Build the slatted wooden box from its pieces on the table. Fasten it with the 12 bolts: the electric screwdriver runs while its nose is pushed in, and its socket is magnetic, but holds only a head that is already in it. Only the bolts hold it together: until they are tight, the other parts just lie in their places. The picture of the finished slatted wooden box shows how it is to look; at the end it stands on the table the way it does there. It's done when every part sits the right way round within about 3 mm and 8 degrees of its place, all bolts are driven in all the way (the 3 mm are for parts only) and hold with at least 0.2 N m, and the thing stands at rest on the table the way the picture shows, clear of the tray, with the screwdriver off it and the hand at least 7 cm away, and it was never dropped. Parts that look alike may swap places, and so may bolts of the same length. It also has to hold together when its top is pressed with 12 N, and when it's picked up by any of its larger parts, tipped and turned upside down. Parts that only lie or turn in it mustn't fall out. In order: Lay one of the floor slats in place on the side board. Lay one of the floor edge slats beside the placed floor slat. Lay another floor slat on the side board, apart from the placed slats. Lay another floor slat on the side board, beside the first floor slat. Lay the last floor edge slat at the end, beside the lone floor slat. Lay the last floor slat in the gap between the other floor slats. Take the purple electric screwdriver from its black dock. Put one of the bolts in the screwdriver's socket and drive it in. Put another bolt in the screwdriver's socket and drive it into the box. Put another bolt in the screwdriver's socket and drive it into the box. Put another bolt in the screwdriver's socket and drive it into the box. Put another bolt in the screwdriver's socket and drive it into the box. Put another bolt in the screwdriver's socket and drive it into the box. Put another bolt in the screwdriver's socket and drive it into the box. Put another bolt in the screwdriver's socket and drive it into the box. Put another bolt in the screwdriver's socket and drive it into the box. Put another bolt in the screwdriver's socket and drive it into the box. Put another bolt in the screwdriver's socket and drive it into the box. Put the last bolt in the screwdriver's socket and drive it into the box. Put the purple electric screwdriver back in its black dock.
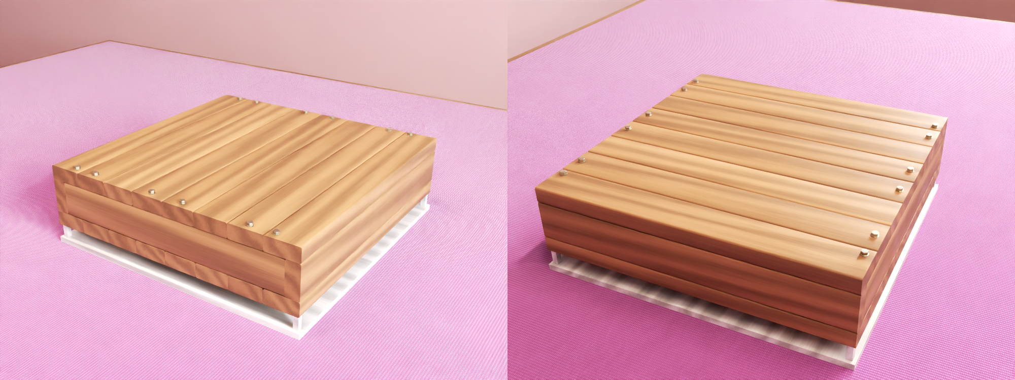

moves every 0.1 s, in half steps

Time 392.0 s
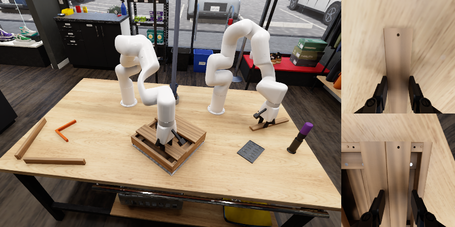C539 R498674400501600500435500424046e455578492 L656694468500600501465500594037e598561513

R490460499500502500490 L496448496
R476458499500510500500 L483440494503502508500
R456464499500520500500 L463442488505504514500
R427482498500532500500 L437448476508506521500
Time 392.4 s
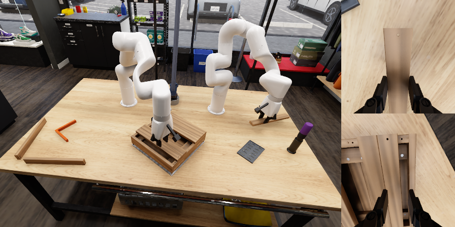C539 R493666400501600500430500429036e452575494 L652683466495600502466497594037e593561525

R407494494500540500500 L416454465511506527500
R395502493500546500500 L403460458513508531500
R391502497500548500500e477484514 L397462454516508535500
R389500496500550500500 L395462455516508535500
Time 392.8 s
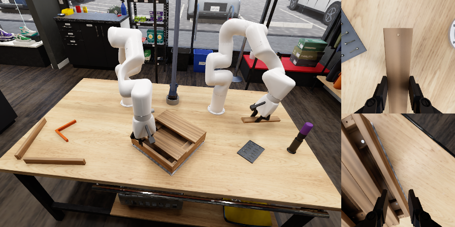C539 R469665398501600499409500458036e446571497 L631673458473596513474480594037e594561527

R385504496502550500500 L395462455516508535500
R383506492500550500500 L393464457516508537500
R388508490500550500500 L395466459518508536500
R394510491500550500500 L395466461518508534500
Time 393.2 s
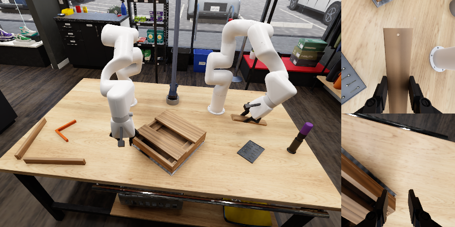C539 R446667397501600499400500493036e441569498 L610666449453584525485465592037e595560517

R388508490500552500500 L395464459518508534500
R387506492500550500500 L397462458518506534500
R387504494500550500500 L397460454518506534500
R383504496500550502500 L397460456518508534500
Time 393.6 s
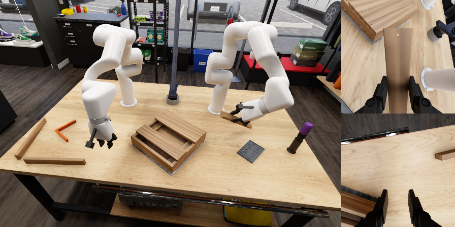C539 R422668395500600499405501530036e437570495 L589658440437568537499452588037e594561503

R389506498500548500500e492510479 L399464460520508534500
R389510497500550500500 L397462456520508534500
R385510494500552500500 L398462452522508534500
R386508490500550500500 L399462454521506532500
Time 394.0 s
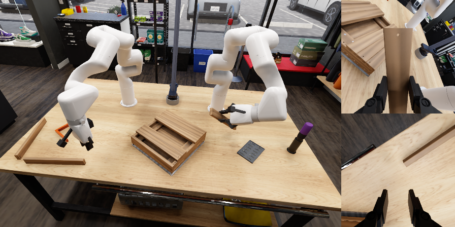C539 R399670394500600499421501562036e435572490 L568650431426546549516442580037e590564488

R385508492500550500500 L399462458521506532500
R383502492500550500500 L409464461519506530500
R387500492500550500500 L424468468517506526500
R391500491500550500500 L445478478512502519500
